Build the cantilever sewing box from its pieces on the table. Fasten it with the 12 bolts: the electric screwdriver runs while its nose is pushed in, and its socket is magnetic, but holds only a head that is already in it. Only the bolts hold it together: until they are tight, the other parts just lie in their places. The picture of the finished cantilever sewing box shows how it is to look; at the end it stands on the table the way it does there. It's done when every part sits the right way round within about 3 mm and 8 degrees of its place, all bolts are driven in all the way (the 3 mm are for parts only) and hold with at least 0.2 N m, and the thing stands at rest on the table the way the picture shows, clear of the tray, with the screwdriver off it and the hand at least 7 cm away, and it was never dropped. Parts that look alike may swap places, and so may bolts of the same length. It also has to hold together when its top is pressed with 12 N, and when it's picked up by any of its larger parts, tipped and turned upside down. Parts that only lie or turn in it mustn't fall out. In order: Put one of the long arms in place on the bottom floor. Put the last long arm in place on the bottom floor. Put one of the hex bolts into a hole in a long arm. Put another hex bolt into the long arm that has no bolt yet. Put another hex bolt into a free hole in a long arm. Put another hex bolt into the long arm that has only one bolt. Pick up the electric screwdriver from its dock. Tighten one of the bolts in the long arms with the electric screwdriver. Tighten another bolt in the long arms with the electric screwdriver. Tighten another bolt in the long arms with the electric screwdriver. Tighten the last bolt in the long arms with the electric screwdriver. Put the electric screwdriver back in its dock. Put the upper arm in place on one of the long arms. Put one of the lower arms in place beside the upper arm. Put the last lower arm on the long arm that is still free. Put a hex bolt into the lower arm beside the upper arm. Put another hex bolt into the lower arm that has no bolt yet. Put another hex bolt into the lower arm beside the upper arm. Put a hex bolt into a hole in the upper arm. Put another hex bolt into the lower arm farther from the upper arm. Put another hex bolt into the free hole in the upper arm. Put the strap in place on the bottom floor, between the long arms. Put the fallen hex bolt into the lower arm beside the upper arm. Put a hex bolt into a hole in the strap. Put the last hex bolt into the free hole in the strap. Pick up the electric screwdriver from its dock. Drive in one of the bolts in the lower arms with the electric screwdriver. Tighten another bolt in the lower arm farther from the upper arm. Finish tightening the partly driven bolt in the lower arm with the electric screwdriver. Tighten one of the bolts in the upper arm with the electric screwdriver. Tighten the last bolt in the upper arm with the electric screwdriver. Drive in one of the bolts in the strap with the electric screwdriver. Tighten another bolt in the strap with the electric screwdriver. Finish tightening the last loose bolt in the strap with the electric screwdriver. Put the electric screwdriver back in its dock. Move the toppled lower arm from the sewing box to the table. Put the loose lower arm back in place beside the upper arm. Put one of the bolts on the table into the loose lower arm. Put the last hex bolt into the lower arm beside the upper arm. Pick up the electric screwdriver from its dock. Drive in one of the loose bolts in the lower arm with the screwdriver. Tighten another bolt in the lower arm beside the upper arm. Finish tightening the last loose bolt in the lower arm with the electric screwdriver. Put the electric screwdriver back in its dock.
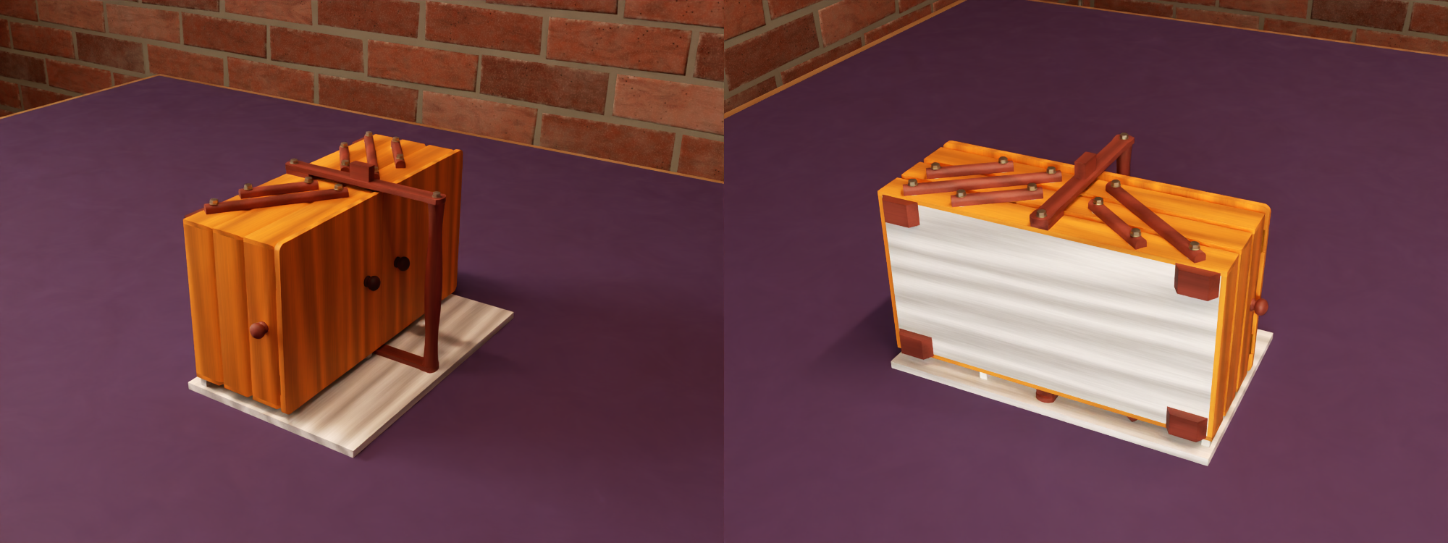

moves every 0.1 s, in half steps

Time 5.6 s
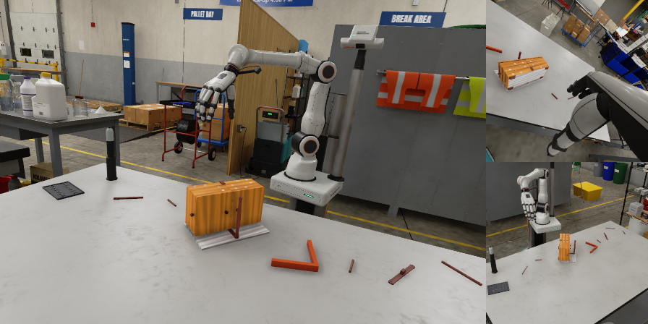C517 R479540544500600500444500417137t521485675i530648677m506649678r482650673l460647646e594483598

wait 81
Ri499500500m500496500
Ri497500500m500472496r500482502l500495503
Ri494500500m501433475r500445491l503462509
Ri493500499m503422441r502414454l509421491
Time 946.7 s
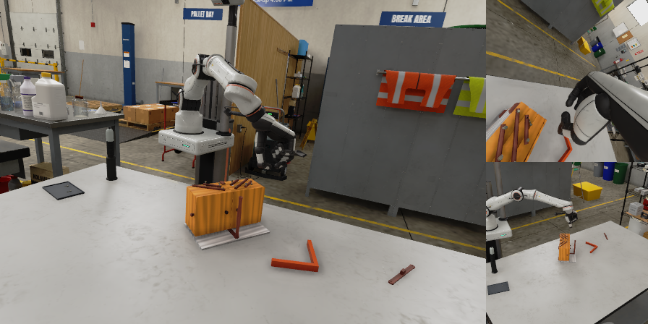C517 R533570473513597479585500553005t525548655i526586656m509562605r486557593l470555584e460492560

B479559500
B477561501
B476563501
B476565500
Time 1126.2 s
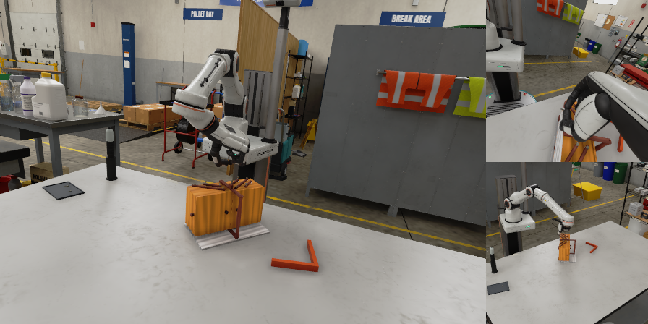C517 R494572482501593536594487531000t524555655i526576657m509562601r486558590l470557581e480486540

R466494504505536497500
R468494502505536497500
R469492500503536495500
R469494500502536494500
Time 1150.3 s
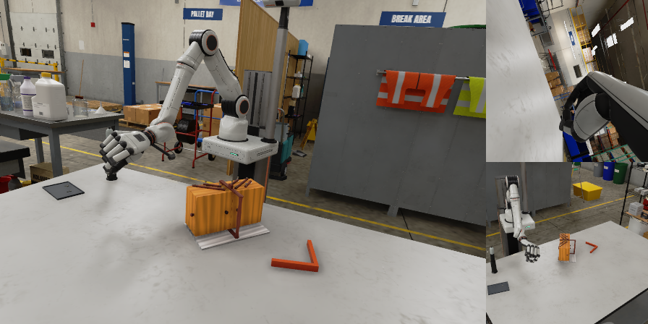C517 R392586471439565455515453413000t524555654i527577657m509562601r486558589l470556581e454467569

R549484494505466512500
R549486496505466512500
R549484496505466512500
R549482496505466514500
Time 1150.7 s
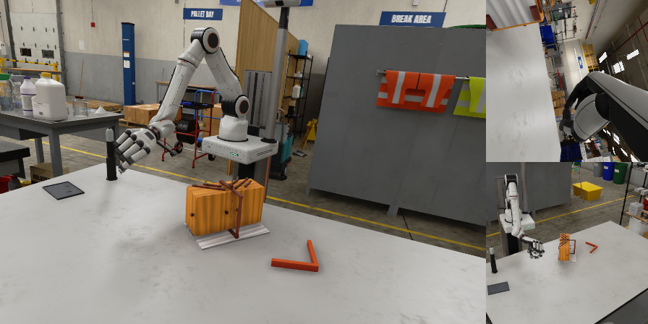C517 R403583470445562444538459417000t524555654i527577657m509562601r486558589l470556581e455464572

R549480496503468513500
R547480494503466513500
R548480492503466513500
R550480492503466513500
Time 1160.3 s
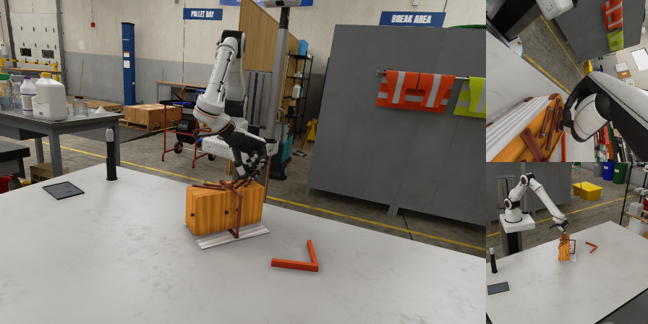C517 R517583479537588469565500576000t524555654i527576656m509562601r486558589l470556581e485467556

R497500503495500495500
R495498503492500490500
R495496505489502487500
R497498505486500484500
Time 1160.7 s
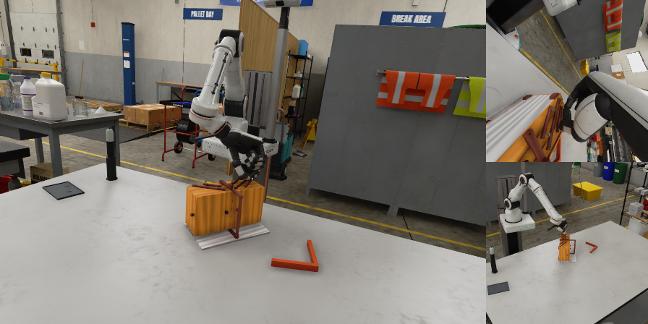C517 R517583479543582462565500576000t524555654i527576656m509562601r486558589l470556581e484466557

R497498505486500484500
R496500507486500484500
R496498507484500481500
R496500507484500481500
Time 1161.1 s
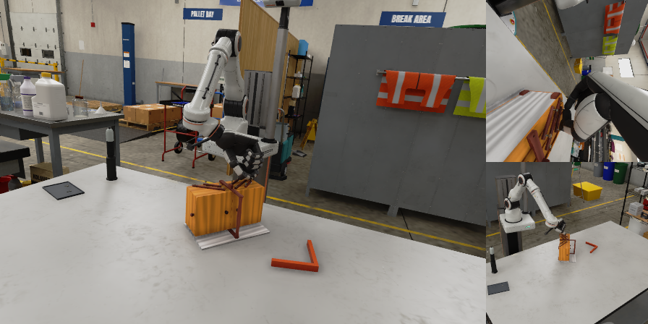C517 R517582480554571453565500576000t524555654i527576656m509562601r486558589l470556581e480466558

R495500505484500481500
R495500505484500481500
R494502507484500481500
R494502507484500481500
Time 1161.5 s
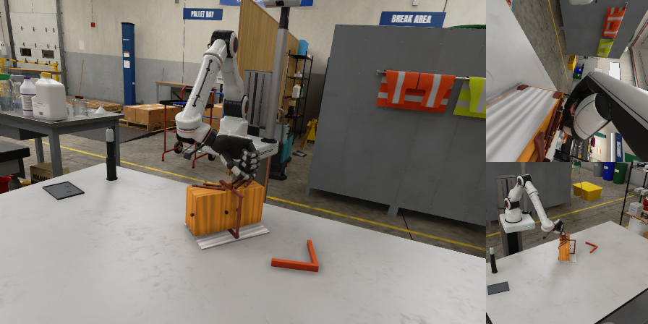C517 R516582480561558447565501576000t524555654i527576656m509562601r486558589l470556581e477467557

R497502505489500487500
hold
R499498502
hold
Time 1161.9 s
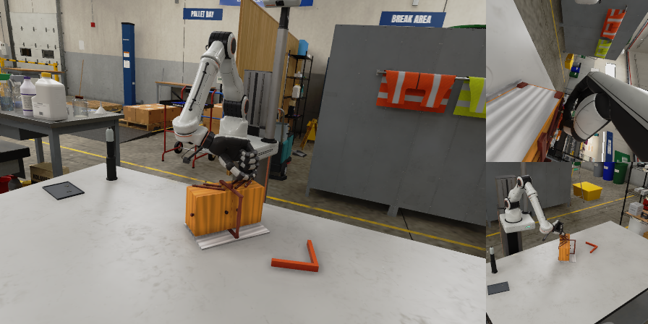C517 R516582480565552444565500576000t524555654i527576656m509562601r486558589l470556581e475469556

hold
hold
hold
hold
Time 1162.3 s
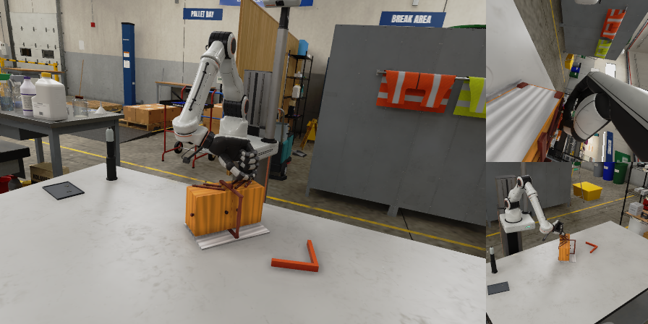C517 R516582480565552444565500576000t524555654i527576656m509562601r486558589l470556581e475469556

hold
hold
hold
hold
hold
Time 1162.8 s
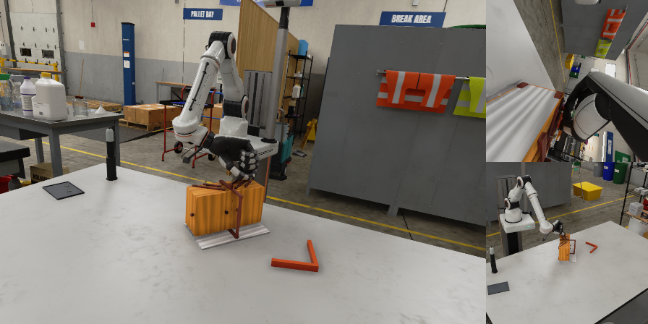C517 R516582480565552444565500576000t524555654i527576656m509562601r486558589l470556581e475469556

hold
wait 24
R498500506494500492500
R497502505489500487500
R497502503490500489500
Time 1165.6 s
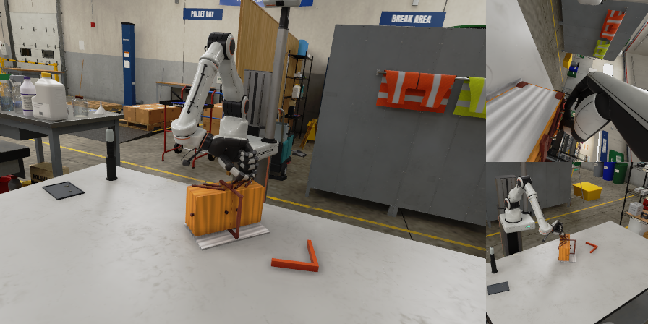C517 R516583480567547442565500576000t524555654i526576656m509562601r486558589l470556581e473470555

R499500502493500494500
hold
hold
hold
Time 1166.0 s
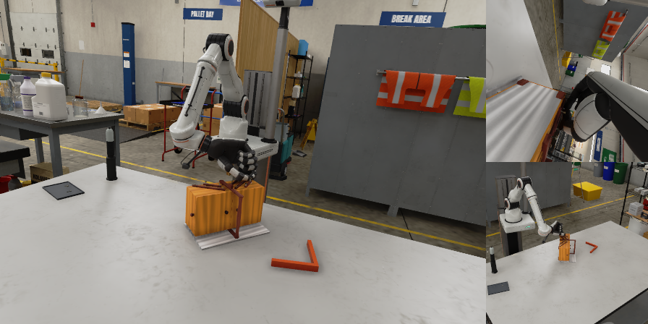C517 R516583480568543441565501576000t524555654i526576656m509562601r486558589l470556581e473471554

hold
hold
hold
hold
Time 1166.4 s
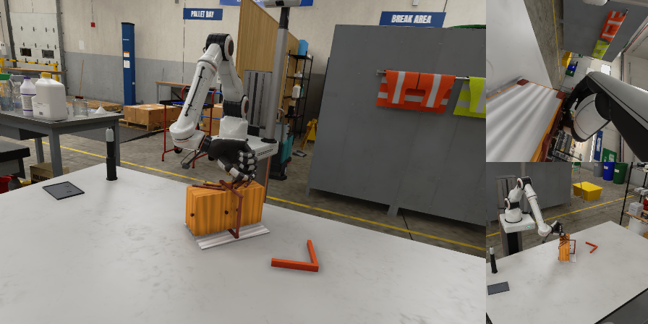C517 R516583480568543441565501576000t524555654i526576656m509562601r486558589l470556581e473471554

R501498502
hold
R501498502
R501498502
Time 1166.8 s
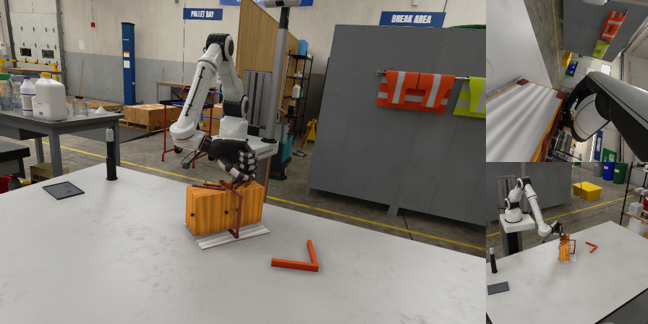C517 R516583480568543441565501576000t524555654i526576656m509562601r486558589l470556581e473471554

hold
R501498502
hold
hold
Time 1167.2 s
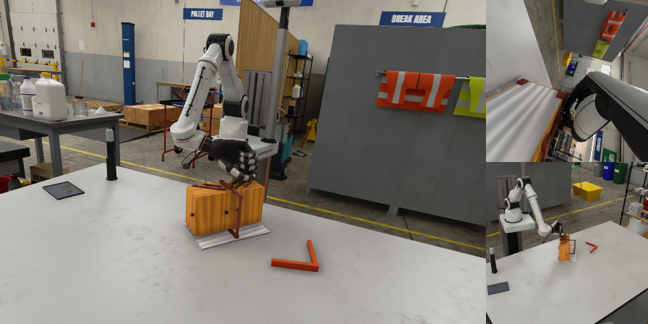C517 R516583480568543441565501576000t524555654i526576656m509562601r486558589l470556581e473471554

R499498502
hold
hold
hold
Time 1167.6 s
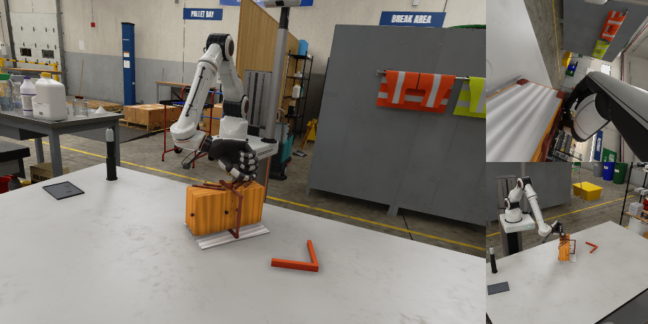C517 R516583480568543441565501576000t524555654i527576657m509562601r486558589l470556581e473471554

Ri500501500
Rt500499500
Rt500498500i500502500
Rt500497500i499503500m500500502r500500502l500500501
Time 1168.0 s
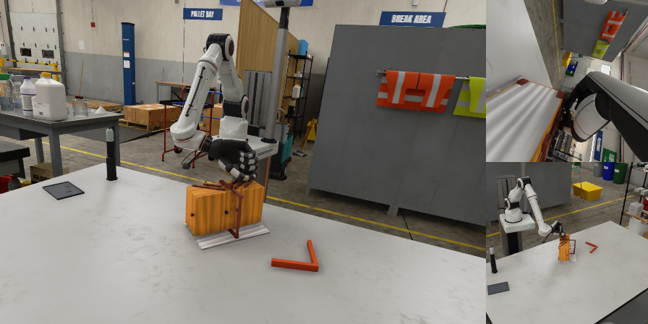C517 R516583480568543441565501576000t524555654i527578656m509562601r486558589l470556581e473471554

Rt500498500m500500503r500499503l500499502
Rm500500503r500499504l500499503
R497496505i500501500m500500503
R494494507
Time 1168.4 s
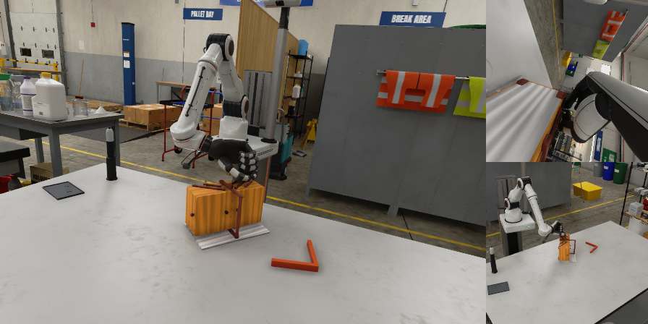C517 R516583480568543441565501576000t524553654i526580657m509562604r486557593l470555584e473471554

R494494507r500500501
R496494507
R494494507
R494494507502498501500
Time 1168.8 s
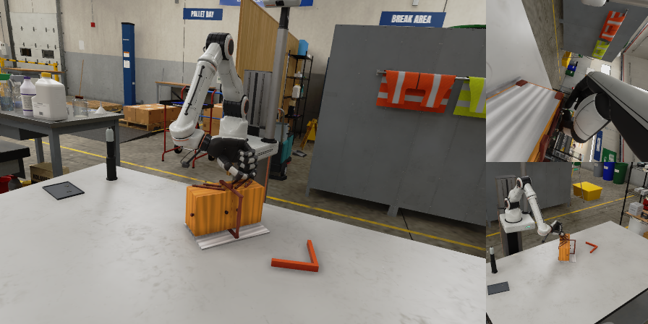C517 R515582481568543441565501576000t524553654i526581657m509562605r486557594l470555584e473470555

R499490504510498511500
R504488499517500521500
R507486498521500524500
R505486497523500524500
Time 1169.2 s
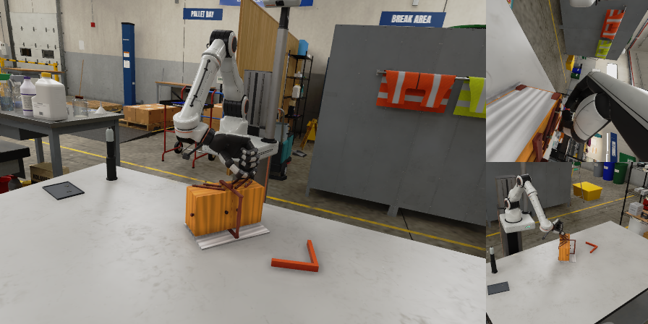C517 R515581481562558447565500576000t524553654i526581657m509562605r486557594l470555584e476467558

R505486495520500526500
R505488497520500526500
R505488497521500524500
R505488497521500524500
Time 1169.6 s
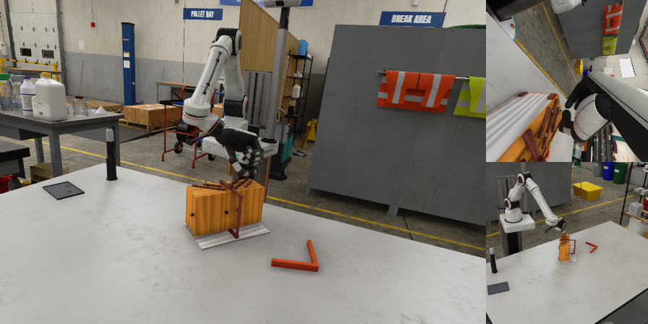C517 R516579480549576458565500576000t524553654i526581657m509562605r486557594l470555584e481464559

R507488498520500526500
R507488498520500526500
R507490498521500524500
R505492495521500524500
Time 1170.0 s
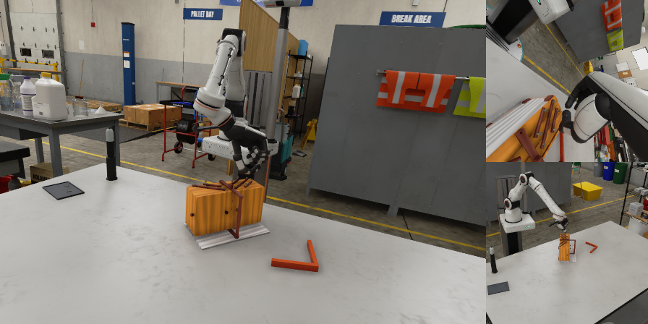C517 R516578480533590471565500576000t524553654i526581657m509562605r486557594l470555584e486465557

R505492495521500524500
R507492498519500521500
R504496501511500513500
hold
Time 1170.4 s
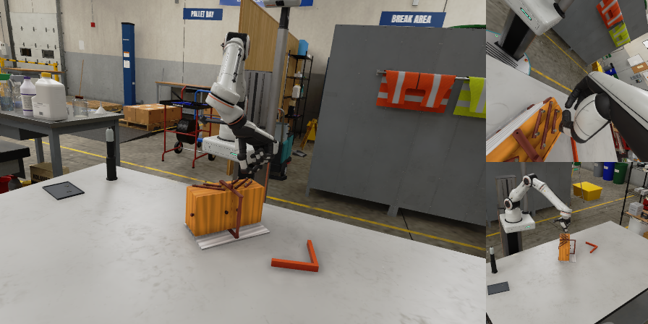C517 R517577479519597484564500576000t524553654i526581657m509562605r486557594l470555584e490469553

hold
hold
hold
hold
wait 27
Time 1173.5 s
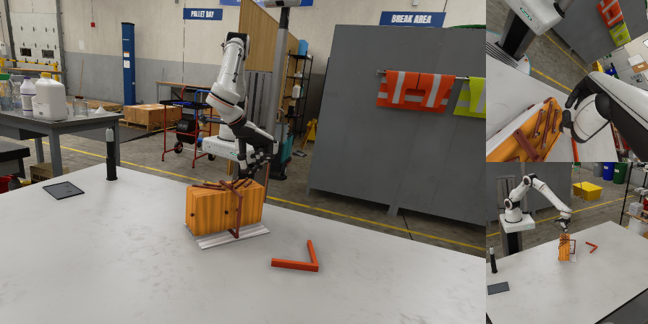C517 R517577479519597484565500576000t524553654i526581657m509562605r486557594l470555584e490469553

R490496499500506500500
R477490492500512500500
R462488486498520499500
R452492479496528499500
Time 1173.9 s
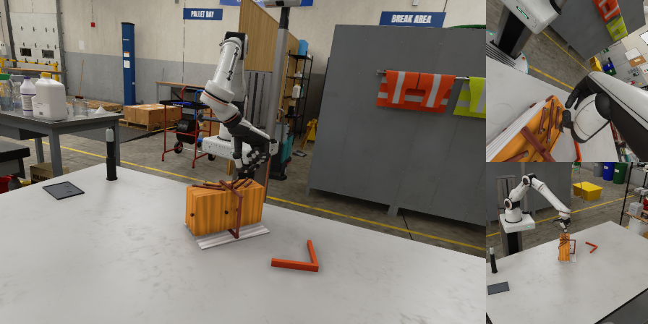C517 R514576478518597483569500572000t524553654i526581657m509562605r486557594l470555584e488468554

R442494475497534497500
R439496472497536495500
R439496472497536495500
R437496471495536497500
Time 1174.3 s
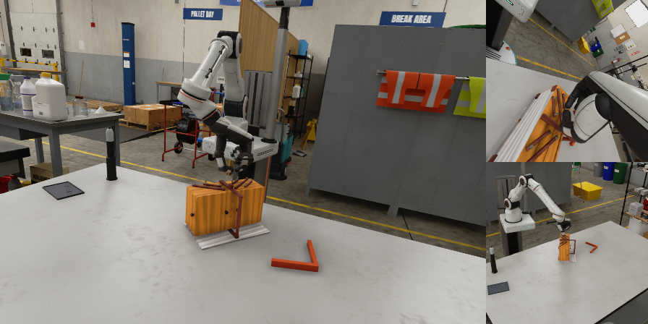C517 R499576470515596476587498549000t524553654i526581657m509562605r486557594l470555584e481468555

R439496474495536497500
R438496476495538495500
R440496476493538494500
R440496476493536494500
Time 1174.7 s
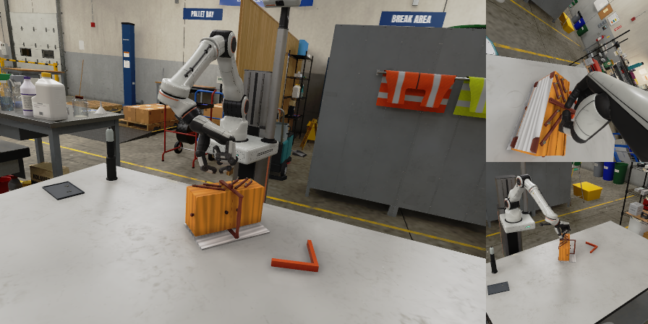C517 R485575463511595470597495522000t524553654i526581657m509562605r486557594l470555584e474467558

R440496476494536492500
R436498475494536492500
R436498477494536492500
R438496478492536492500
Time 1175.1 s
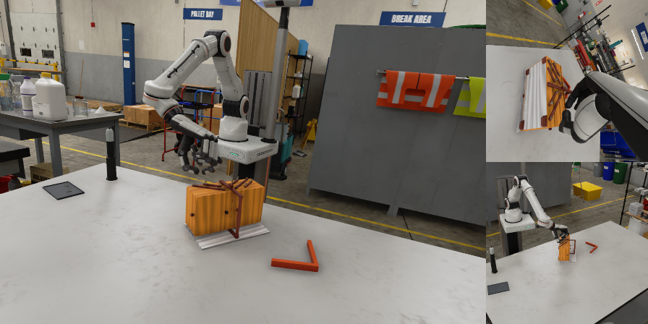C517 R472575457508593464599489495000t524553654i526581657m509562605r486557594l470555584e468467560

R439496480492536492500
R439494480492536492500
R437494482492536492500
R439494482492536492500
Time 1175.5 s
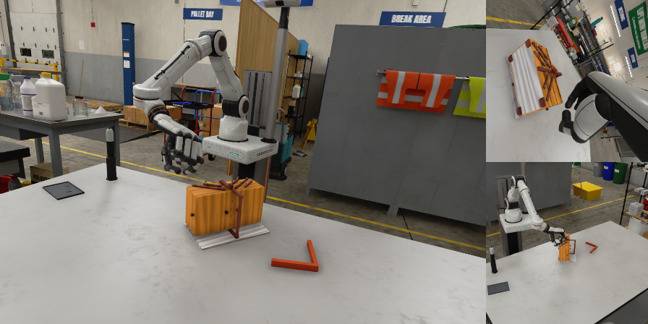C517 R457574452504591458593481469000t524553654i526581657m509562605r486557594l470555584e464467562

R439494482492536492500
R436494485492536492500
R435496487490534491500
R435496487490534491500
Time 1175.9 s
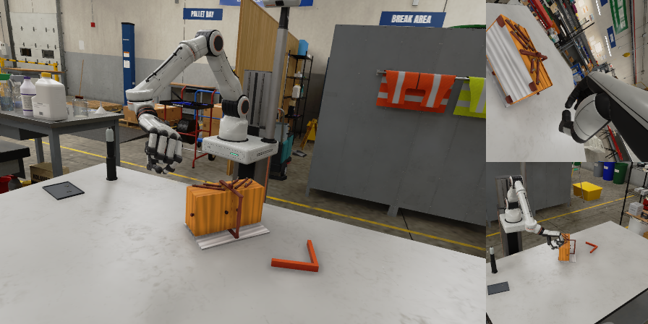C517 R443573447499588452580472447000t524553654i526581657m509562605r486557594l470555584e460467564

R435496487492536492500
R435496487492536490500
R435496489490536489500
R434496491490536491500
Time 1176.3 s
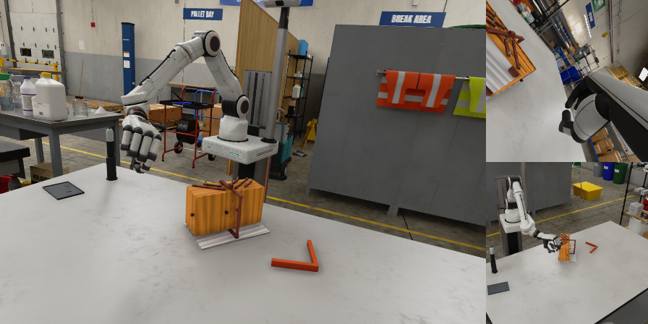C517 R428573444493586449560462429000t524553654i526581657m509562605r486557594l470555584e457468566

R438498490490534491500
R440500491490536489500
R442502493490536489500
R443502496490536489500
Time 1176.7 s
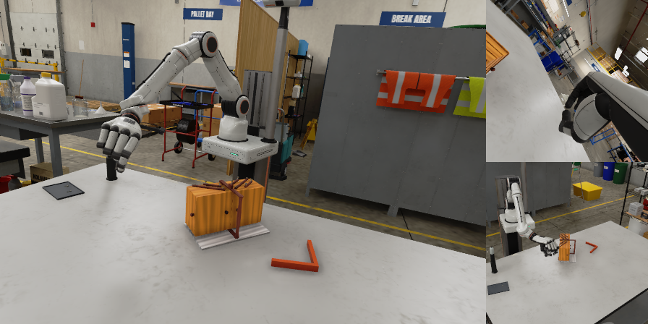C517 R414573442487583446536453419000t524553654i526581657m509562605r486557594l470555584e455469566

R443504498492534490500
R442504500492534490500
R446506502490536489500
R450510503490536489500
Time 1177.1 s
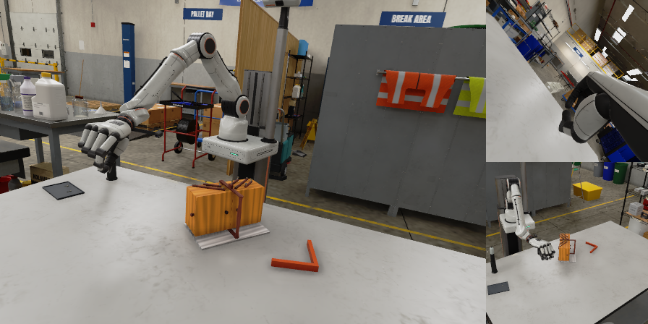C517 R400574441481582446509446416000t524553654i526581657m509562605r486557594l470555584e453471565

R451512504492536490500
R451510504492534490500
R453510506492536490500
R455512507492536490500
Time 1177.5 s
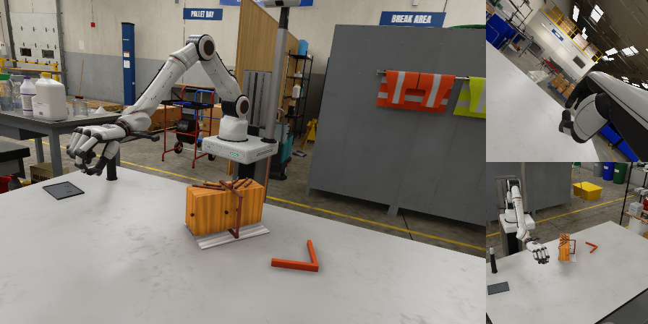C517 R388577442474581447481442421000t524553654i526581657m509562605r486557594l470555584e452473563

R459512508492536490500
R460512510492536492500
R462514511492536492500
R463518515492536490500
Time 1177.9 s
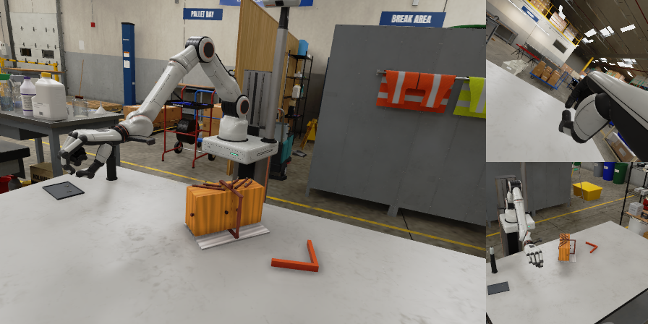C517 R379580445468580450456441433000t524553654i526581657m509562605r486557594l470555584e452475560

R464518518494536490500
R463516522494536492500
R465518524496536493500
R464520528496538491500
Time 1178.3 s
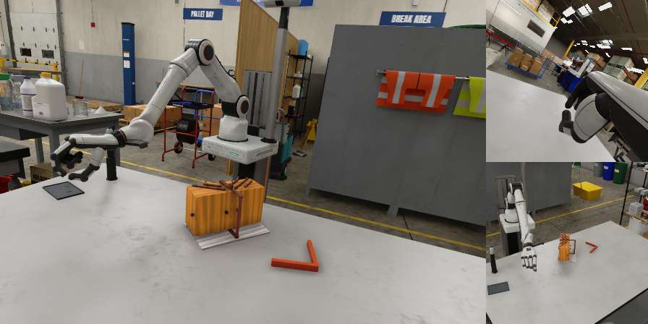C517 R370585450463581455435443450000t524553654i526581657m509562605r486557594l470555584e453478557

R465520530496538491500
R465520532496538491500
R468522535496536491500
R468524537498536491500
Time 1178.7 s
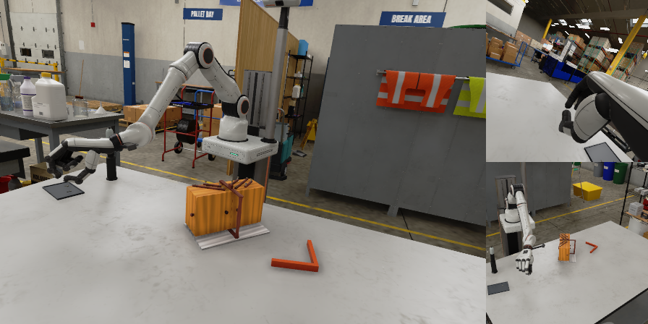C517 R362589456459583462421447470000t524553654i526581657m509562605r486557594l470555584e452481555

R471526542498536491500
R474526545498538491500
R478524546499536489500
R480526546499536487500
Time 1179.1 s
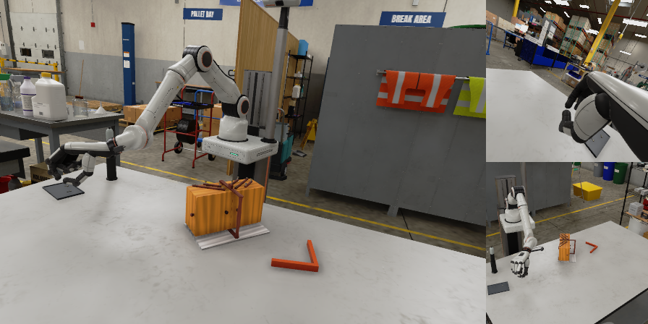C517 R355596467457586472411455497000t524553654i526581657m509562605r486557594l470555584e451485552

R482524547499536487500
R486524548499536487500
R487526548500536485500
R487528548498536485500
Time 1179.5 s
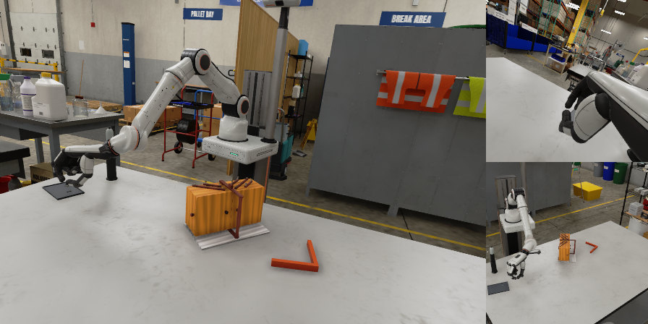C517 R351603478461590480409465523000t524553654i526581657m509562605r486557594l470555584e450488551

R488528546498534485500
R490528545498534485500
R491522543496534484500
R492522546494532482500
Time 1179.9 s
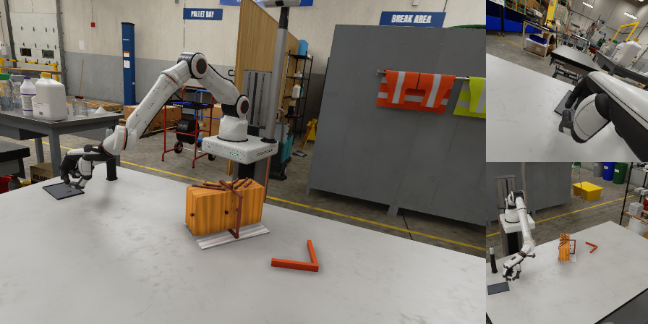C517 R349609489467593486415477547000t524553654i526581657m509562605r486557594l470555584e447492550

R490522545494532482500
R490522545494532482500
R488520545492532483500
R485520544489532485500
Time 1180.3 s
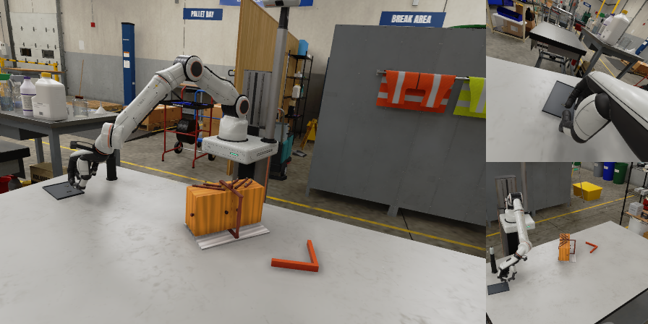C517 R347615498476596487427491568000t524553654i526581657m509562605r486557594l470555584e442495552

R483520541491530485500
R485520533493522488500
R489512520496514493500
R496504509499506498500
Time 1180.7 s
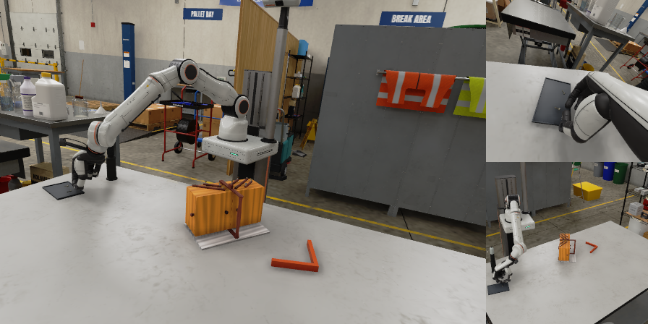C517 R344619505482597484440502580000t524553654i526581657m509562605r486557594l470555584e437498554

hold
hold
hold
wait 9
R499498502
